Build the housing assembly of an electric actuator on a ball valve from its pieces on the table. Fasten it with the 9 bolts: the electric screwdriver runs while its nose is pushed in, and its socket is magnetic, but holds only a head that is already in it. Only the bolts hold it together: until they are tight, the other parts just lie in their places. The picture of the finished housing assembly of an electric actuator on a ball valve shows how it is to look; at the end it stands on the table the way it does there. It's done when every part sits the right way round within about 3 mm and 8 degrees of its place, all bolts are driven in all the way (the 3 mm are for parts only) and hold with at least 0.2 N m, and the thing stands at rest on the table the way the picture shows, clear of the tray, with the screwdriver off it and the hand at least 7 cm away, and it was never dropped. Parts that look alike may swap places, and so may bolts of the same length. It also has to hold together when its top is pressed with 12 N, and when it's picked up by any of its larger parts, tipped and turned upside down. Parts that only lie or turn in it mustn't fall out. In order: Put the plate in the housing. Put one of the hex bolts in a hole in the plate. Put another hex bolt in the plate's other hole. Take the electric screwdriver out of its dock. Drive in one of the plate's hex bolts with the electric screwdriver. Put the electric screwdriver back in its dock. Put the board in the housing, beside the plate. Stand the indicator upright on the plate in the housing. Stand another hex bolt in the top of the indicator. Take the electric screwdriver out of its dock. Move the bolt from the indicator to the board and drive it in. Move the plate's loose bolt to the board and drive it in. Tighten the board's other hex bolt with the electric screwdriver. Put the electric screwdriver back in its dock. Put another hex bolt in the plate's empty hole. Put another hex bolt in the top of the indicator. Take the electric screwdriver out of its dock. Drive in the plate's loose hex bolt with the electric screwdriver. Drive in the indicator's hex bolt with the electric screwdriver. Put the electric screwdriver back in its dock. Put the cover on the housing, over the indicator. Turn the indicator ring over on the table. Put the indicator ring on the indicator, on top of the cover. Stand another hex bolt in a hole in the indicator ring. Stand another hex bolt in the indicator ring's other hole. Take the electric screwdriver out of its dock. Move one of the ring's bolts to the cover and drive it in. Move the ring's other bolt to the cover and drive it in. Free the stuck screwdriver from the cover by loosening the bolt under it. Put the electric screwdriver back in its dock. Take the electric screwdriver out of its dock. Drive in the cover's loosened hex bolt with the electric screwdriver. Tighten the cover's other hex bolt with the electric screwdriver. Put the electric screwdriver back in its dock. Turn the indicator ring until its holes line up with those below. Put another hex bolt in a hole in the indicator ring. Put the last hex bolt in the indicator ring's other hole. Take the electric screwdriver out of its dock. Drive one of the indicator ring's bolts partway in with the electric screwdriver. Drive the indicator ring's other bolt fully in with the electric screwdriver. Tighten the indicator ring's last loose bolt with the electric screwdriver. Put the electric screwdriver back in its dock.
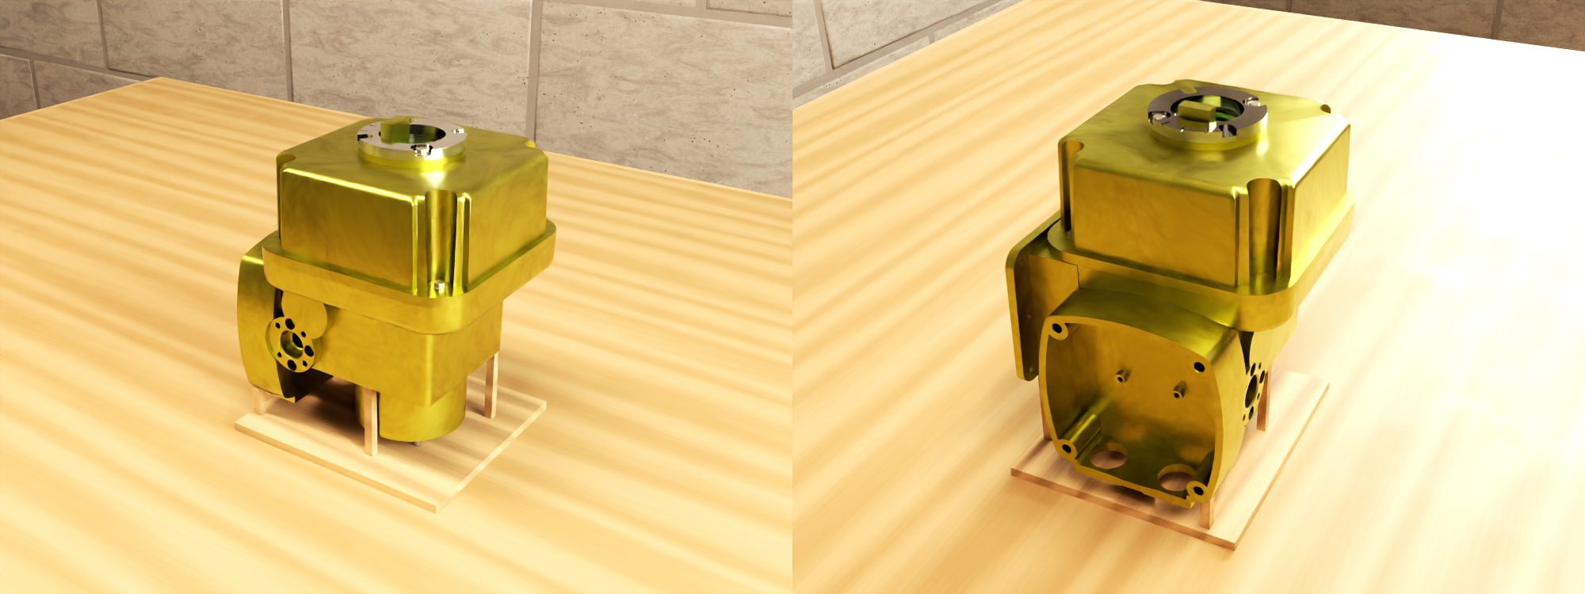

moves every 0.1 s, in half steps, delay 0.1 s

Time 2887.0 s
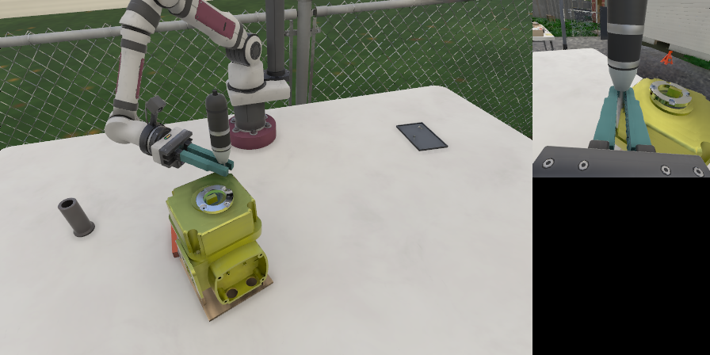C541 R480590360591516463463499407010

R502500504501478497500
R503500501504488498500
R503500501
hold
hold
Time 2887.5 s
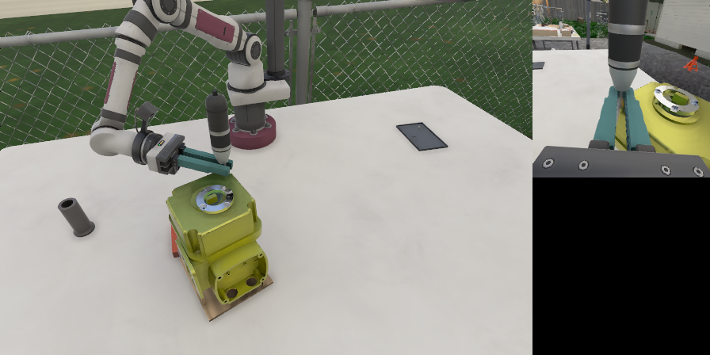C541 R480590361596516476475499403010

hold
hold
hold
hold
hold
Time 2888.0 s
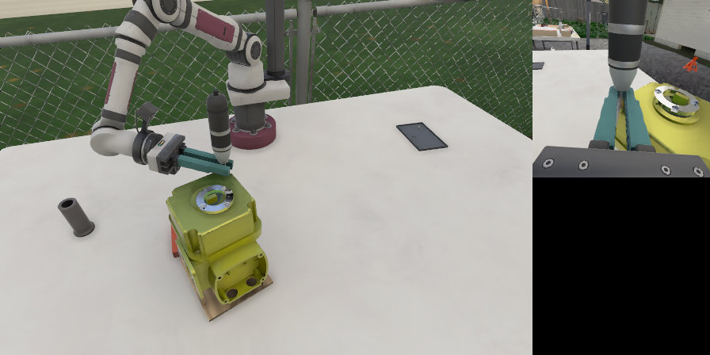C541 R480590361596516475475499403010

hold
hold
hold
hold
hold
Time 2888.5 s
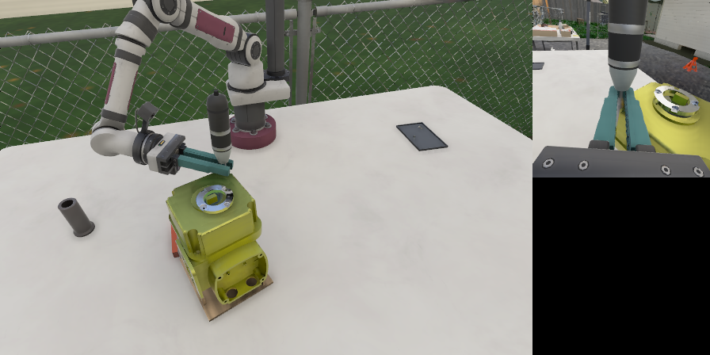C541 R480590361596515475475499403010

hold
hold
hold
hold
hold
